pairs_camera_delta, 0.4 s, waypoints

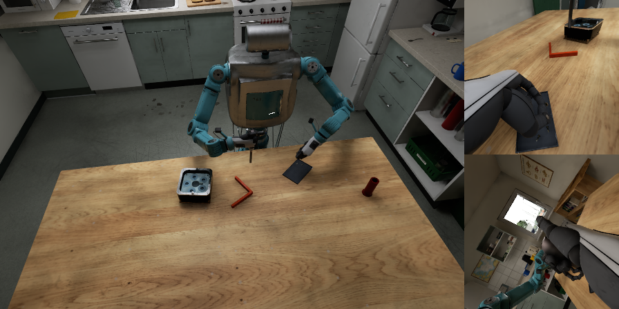R 122 -122 1189, 64 -73 25, 75 53 -38, 0, tips 67 95 79, 21 31 70, 5 32 60. L 341 -1 1397, -36 33 87, 47 -74 48, 0, tips 18 -41 106, 19 -53 108, 7 -45 63. Base. Camera 1902, -3 -67 -75

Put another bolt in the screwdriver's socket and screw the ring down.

R: position x=+0 y=-1 z=+0 rotation rx=-0.2 ry=-0.1 rz=+0.1 thumb thumb_x=-3 thumb_y=+1 thumb_z=+1 index index_x=+1 index_y=+2 index_z=-5 middle middle_x=+1 middle_y=+3 middle_z=-3 | L: position x=-72 y=-40 z=-44 rotation rx=+16.1 ry=-18.9 rz=+13.4 thumb thumb_x=+2 thumb_y=-16 thumb_z=-11 index index_x=+3 index_y=+16 index_z=-12 middle middle_x=+0 middle_y=+0 middle_z=+0
